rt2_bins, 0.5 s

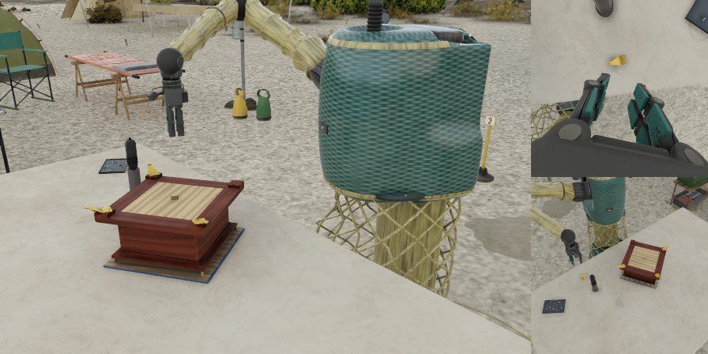R 607 -329 189, 0 0 -100, -4 -100 0, 42. Base. Camera 788 1321 661, -27 -89 -37, -96 30 -1

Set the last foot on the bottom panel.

0 134 133 101 128 128 253 159 128 128 128
